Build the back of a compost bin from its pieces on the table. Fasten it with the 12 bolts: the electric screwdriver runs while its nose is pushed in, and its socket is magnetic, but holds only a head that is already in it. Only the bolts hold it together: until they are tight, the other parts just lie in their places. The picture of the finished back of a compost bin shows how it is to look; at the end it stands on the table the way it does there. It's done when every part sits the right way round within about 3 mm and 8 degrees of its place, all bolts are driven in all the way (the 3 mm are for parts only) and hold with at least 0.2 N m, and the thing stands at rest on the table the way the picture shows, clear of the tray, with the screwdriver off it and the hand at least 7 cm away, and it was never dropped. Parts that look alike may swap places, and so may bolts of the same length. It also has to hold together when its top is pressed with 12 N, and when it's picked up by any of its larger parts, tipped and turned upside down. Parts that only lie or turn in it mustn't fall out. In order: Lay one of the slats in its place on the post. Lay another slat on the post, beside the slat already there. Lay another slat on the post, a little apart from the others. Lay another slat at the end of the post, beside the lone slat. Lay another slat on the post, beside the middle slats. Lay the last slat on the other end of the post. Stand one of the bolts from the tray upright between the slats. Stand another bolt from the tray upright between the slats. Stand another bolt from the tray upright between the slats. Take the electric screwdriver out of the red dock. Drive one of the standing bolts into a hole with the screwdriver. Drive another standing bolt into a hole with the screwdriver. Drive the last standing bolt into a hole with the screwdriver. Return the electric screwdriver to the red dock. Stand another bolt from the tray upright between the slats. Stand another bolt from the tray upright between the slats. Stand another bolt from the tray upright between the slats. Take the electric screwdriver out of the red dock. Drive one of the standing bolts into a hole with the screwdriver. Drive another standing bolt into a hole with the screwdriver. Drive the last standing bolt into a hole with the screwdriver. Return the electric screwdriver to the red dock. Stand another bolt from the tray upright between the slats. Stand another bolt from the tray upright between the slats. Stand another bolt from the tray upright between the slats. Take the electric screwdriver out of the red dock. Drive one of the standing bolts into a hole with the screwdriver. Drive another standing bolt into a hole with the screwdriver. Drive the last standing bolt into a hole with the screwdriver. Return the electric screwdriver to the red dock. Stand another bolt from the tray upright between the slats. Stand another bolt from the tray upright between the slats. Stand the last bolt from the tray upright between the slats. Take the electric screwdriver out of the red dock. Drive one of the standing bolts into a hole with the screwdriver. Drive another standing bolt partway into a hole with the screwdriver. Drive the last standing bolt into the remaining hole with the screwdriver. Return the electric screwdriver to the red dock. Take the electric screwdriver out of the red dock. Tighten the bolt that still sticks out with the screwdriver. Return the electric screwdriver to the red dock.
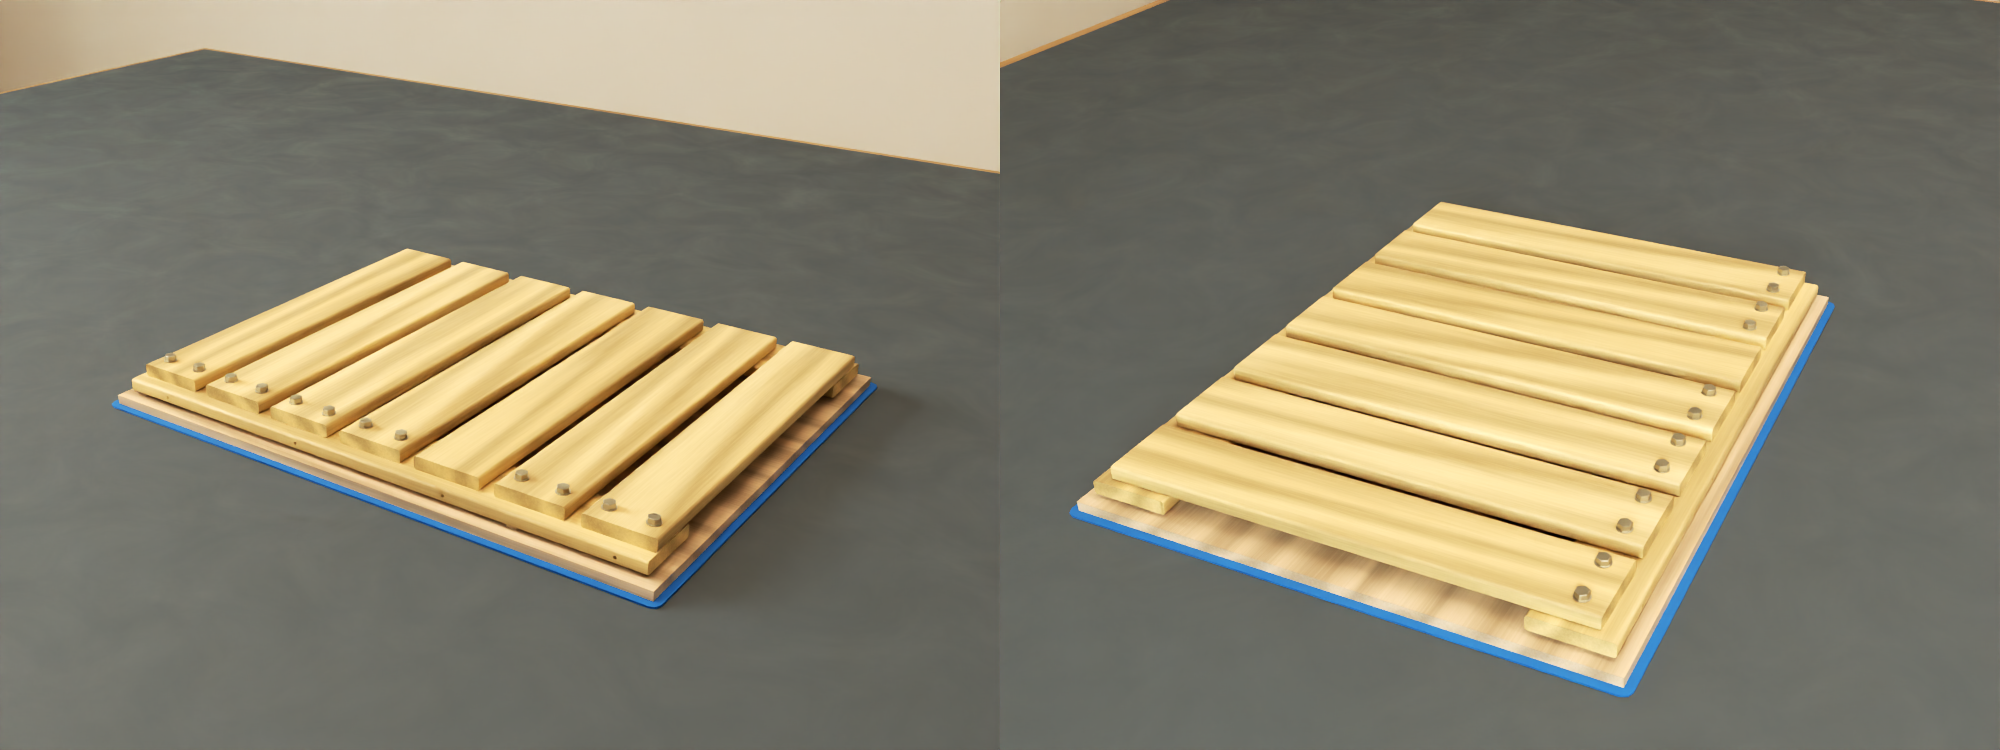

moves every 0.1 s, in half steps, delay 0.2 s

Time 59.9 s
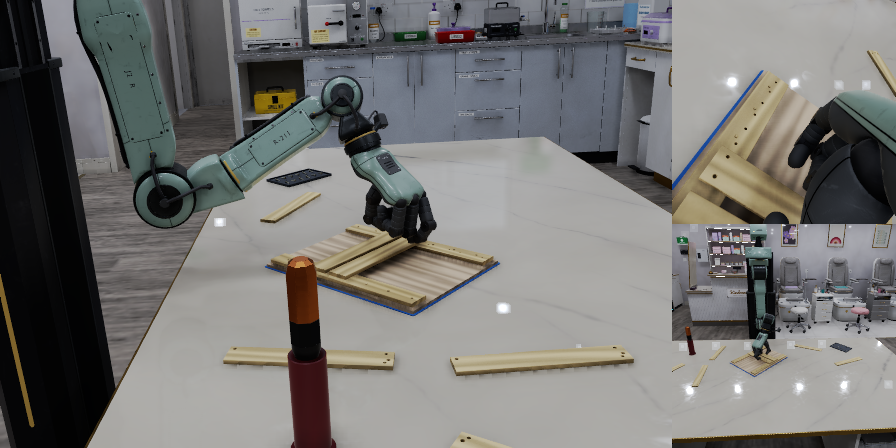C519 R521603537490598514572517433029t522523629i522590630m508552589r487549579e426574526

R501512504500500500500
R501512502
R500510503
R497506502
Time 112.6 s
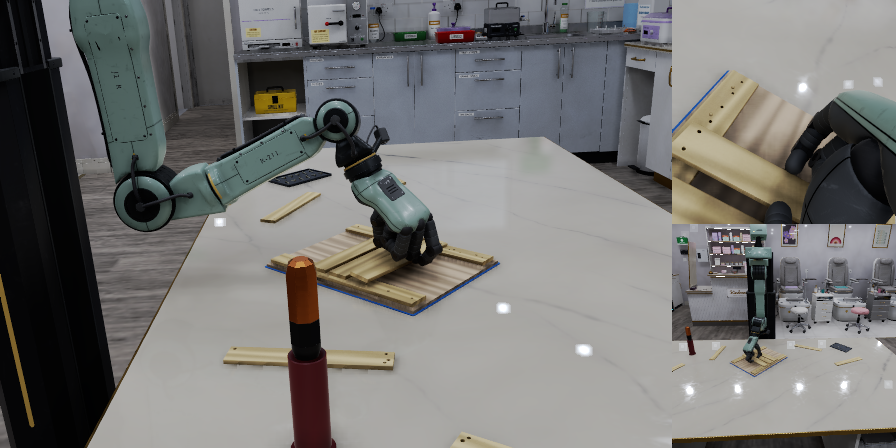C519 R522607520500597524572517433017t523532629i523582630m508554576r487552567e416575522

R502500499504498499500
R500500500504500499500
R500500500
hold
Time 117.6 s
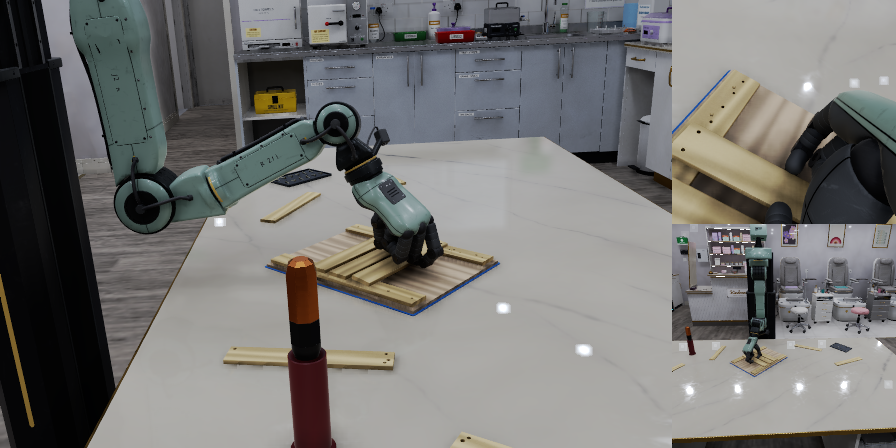C519 R523608520500596527572518433018t522531629i523581629m508554576r487552567e416576522

Rt500499500i500502500
Rt500498500
hold
Rm500499505r500498504
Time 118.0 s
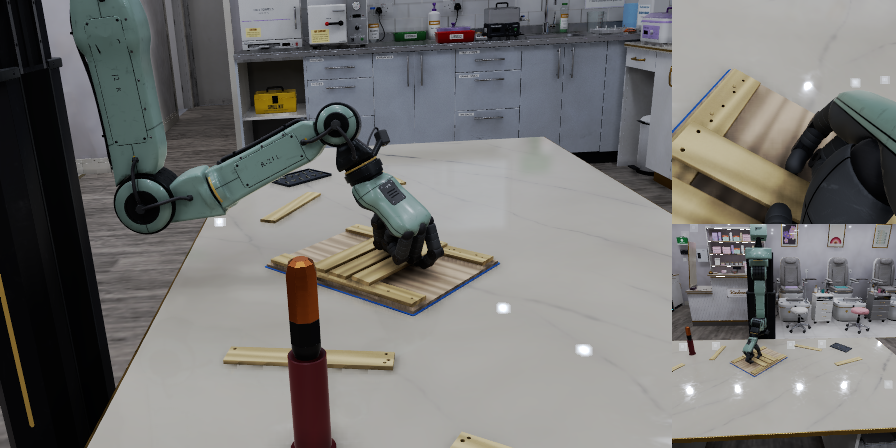C519 R523608520500596527572519433019t522530629i523583629m508554576r487552567e416576522

Rt500498500i499502501m500499507r500497507
R498494501t500495500i499505501m500500507r500497509
R495492504t500498500i499503501m500500507r500498507
R495494506t500496500i500505500m500500506r500500505
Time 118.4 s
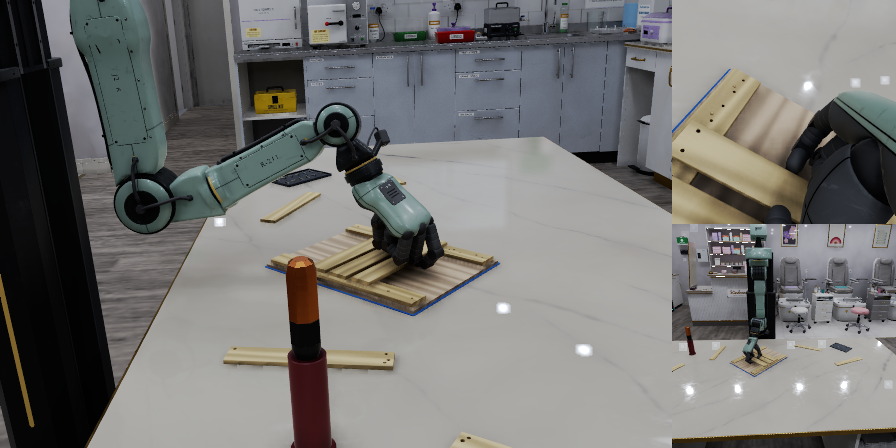C519 R523608520500596527572519433022t522528629i523584630m508553581r487549572e416576522

R493496508i500503500m500499505r500500503
R494498505r500500502
R497500502
R497500502m499500501
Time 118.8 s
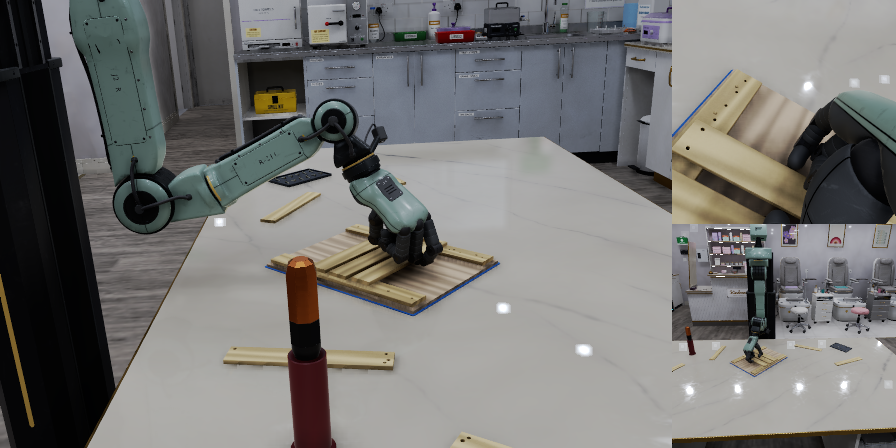C519 R521607522500596527572519433029t522523629i522590630m508553588r487548579e415576522

R497500502
R497498502m500500501
R500496500
R508494494
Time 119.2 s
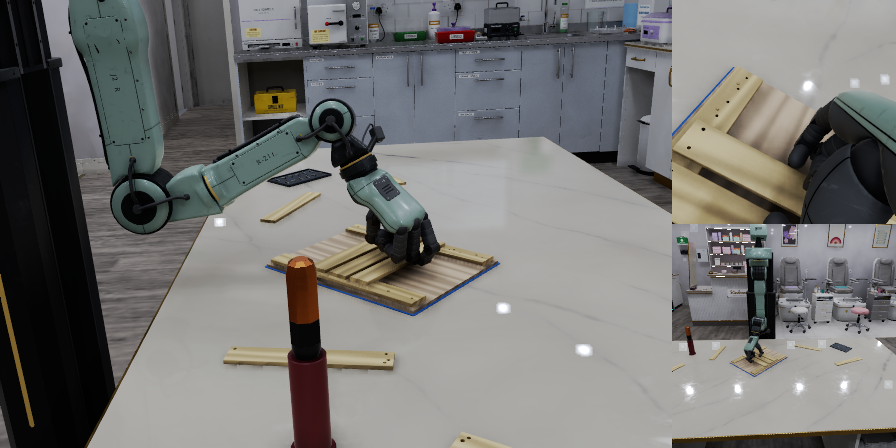C519 R520607522500596527572519433029t522523629i522590630m507552589r487548579e414576522

R514490492
R515488493
R516484498
R518476501
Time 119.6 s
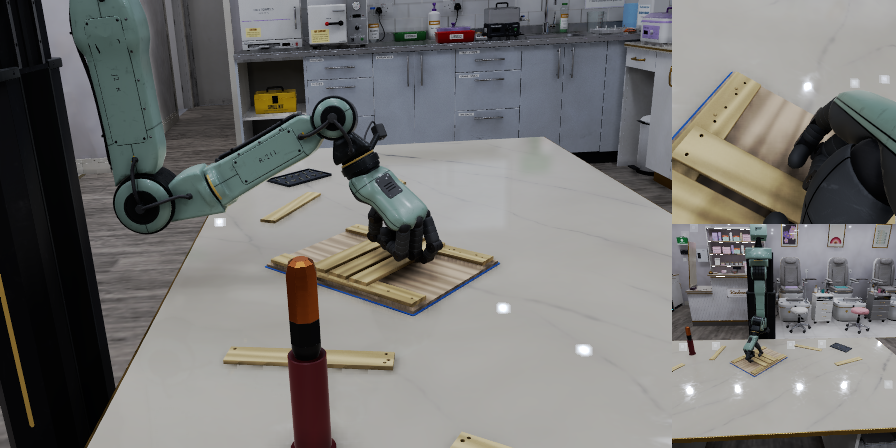C519 R522605521500596527572519433029t522523629i522590630m508552590r487548579e417576522

R515476503
R507486502
hold
hold
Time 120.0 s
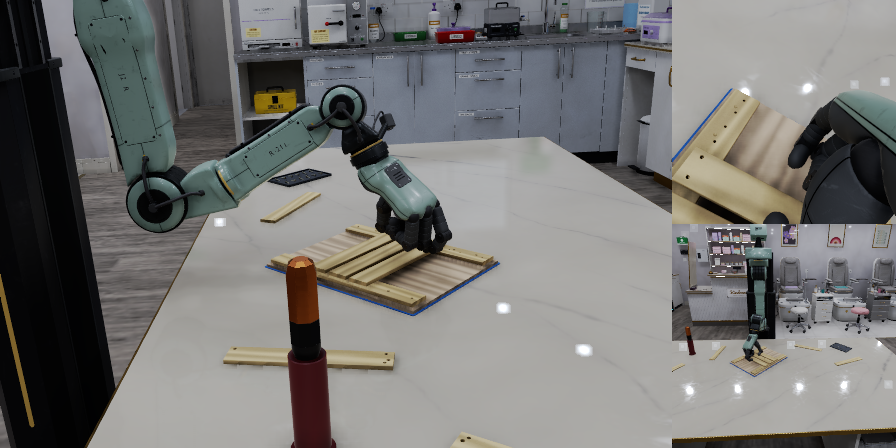C519 R526600521500596527572519433029t522523629i522590630m508552590r487548579e422576522

hold
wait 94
R500494500
R501480502
R503470500
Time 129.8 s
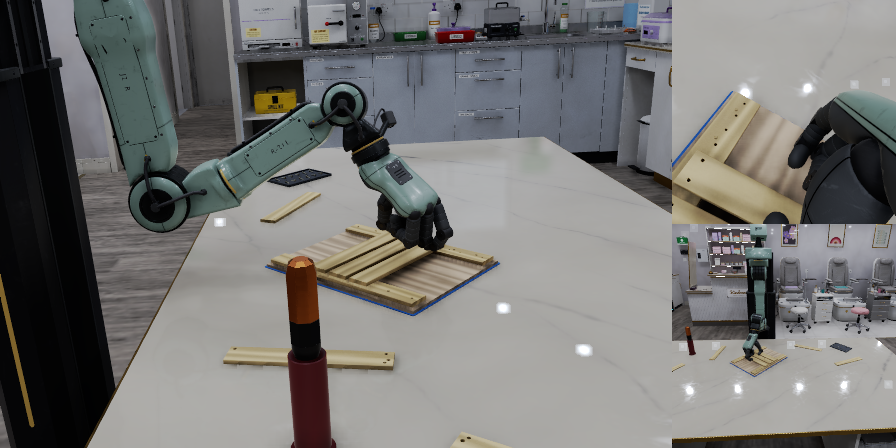C519 R526600521500596527572519433029t522523629i522590630m508552590r487548579e422576522

R503470500
R502476499
hold
R500498500
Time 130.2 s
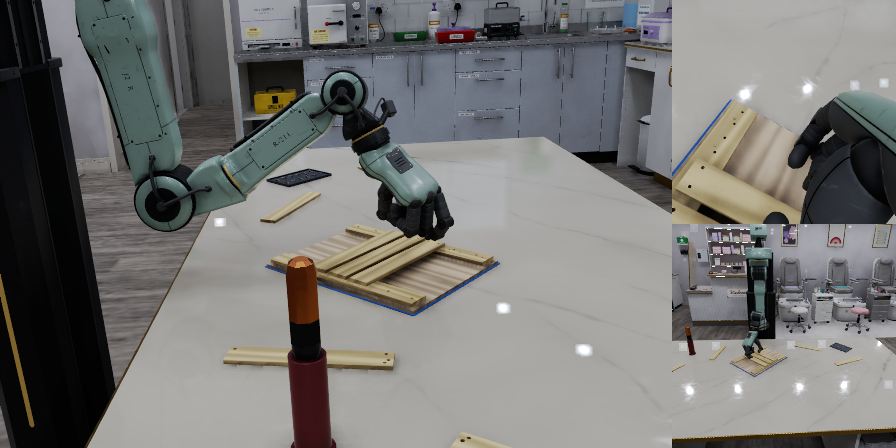C519 R526594521500596527572518433029t522523629i522590630m508552590r487548579e425575522

hold
hold
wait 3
R506500501496502501500
R510500503490504500500
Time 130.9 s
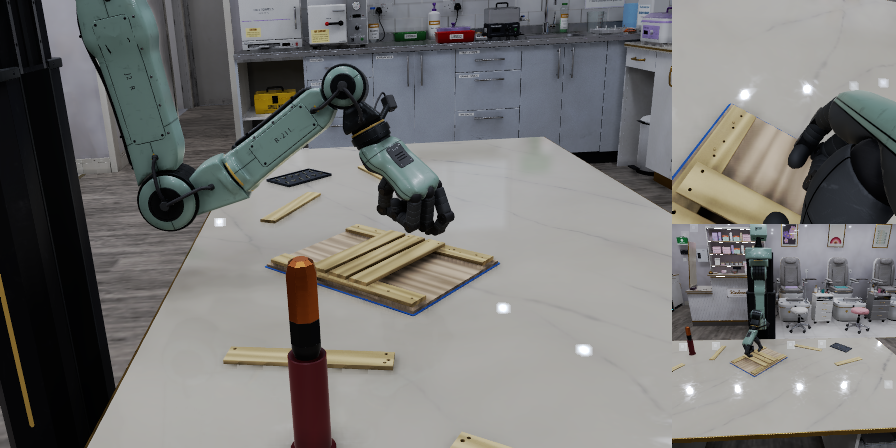C519 R526593521500596527572519433029t522523629i522590630m508552590r487548579e426575522

R516500505484508499500
R521498504478510501500
R522498506476512501500
R519500505478512501500
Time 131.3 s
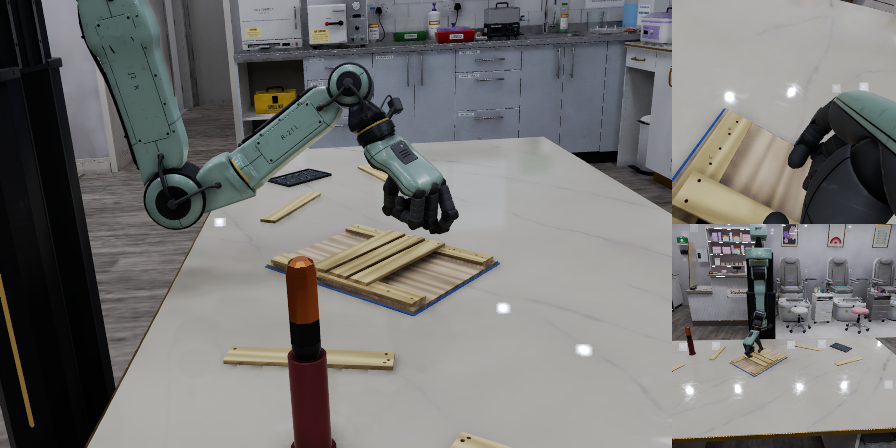C519 R530593521500599515568511428029t522523629i522590630m508552590r487548579e430575524

R515500503484508499500
R510500503490504500500
R504498502496502501500
hold
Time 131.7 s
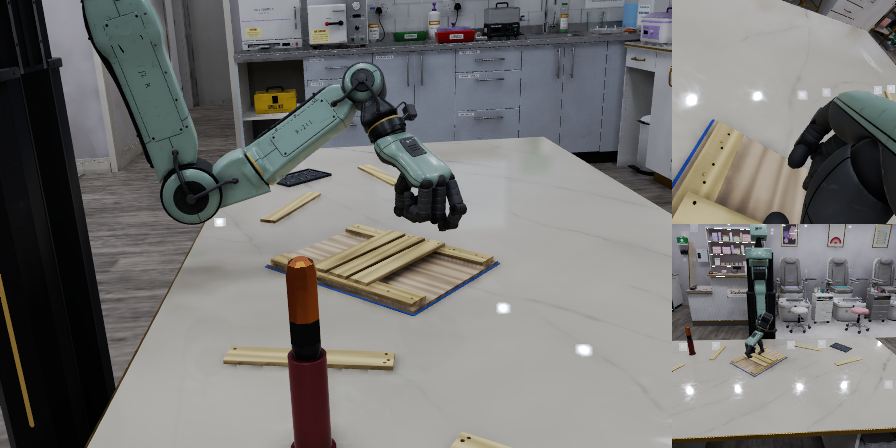C519 R533594522500600503563502423029t522523629i522590630m508552590r487548579e434574526

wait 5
R502500499
Re508514501
Re512526503
Re515530503
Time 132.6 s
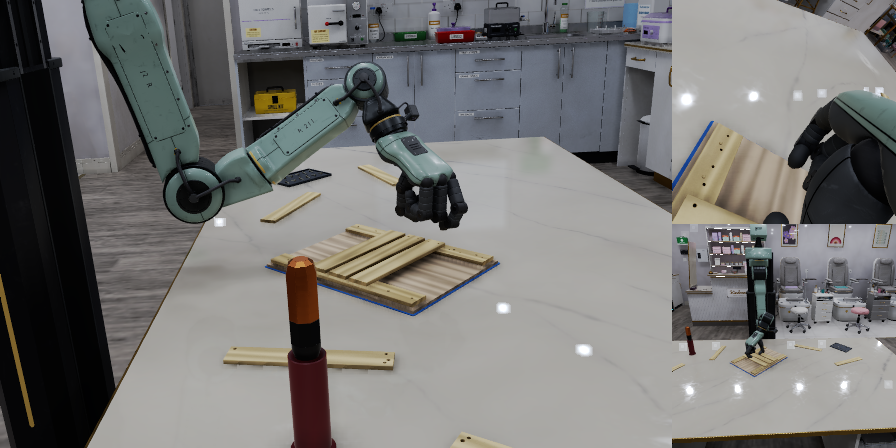C519 R533594522500600502563502422029t522523629i522590630m508552590r487548579e435575526

Re518530504
Re519530505
Re518526504
R500500500e515522503
